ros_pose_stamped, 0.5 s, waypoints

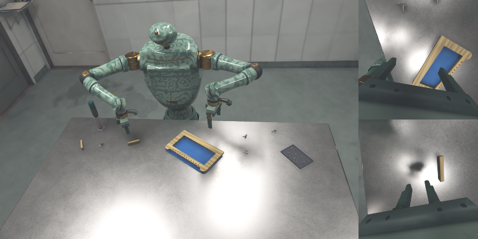R 442 -249 69, -1 1 -100, 89 46 0, 34. L 440 301 174, 0 0 -100, 94 -34 -1, 110. Base. Camera 1657 405 1282, -72 -18 -66, -15 98 -11
right_pose: {position: {x: 0.4423, y: -0.2494, z: 0.0688}, orientation: {x: -0.521, y: -0.854, z: -0.002, w: 0.005}}
right_gripper: {position: 0.0340}
left_pose: {position: {x: 0.4402, y: 0.3013, z: 0.1743}, orientation: {x: -0.818, y: -0.575, z: 0.001, w: 0.003}}
left_gripper: {position: 0.1100}
base: {forward: 0.0000, left: 0.0000, turn_left: 0.000}

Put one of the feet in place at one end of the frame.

right_pose: {position: {x: 0.4445, y: -0.2579, z: 0.0592}, orientation: {x: -0.539, y: -0.843, z: -0.004, w: 0.001}}
left_pose: {position: {x: 0.4403, y: 0.3015, z: 0.1741}, orientation: {x: -0.818, y: -0.575, z: 0.000, w: 0.003}}
